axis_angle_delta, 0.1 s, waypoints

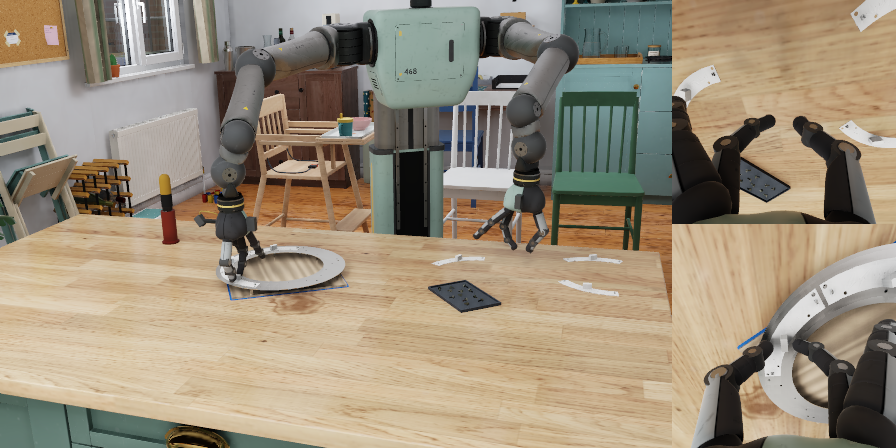R 549 -592 41, 0 0 -100, -88 47 0, 22, tips 0 -22 144, 23 99 132, 0 18 147, -23 99 133. L 620 68 65, -5 -2 -100, 67 74 -4, 20, tips 0 20 145, 23 -102 129, 0 -18 147, -23 -102 129. Base. Camera 2177 -644 622, -94 17 -28, 18 98 -4

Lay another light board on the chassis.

right position: -0.5 0.2 1.1; rotation: -0.05 0.34 -0.94 0.5; gripper: 2.0; thumb: 0.0 0.2 0.0; index: 0.0 0.4 -0.3; middle: 0.0 0.1 0.0; ring: 0.0 0.4 -0.4
left position: 0.0 0.1 0.0; rotation: 0.13 -0.96 -0.25 0.5; gripper: 2.1; thumb: 0.0 0.0 0.0; index: 0.0 0.1 0.1; middle: 0.0 0.0 -0.1; ring: 0.0 0.0 0.0
base: 0.0 0.0 0.0
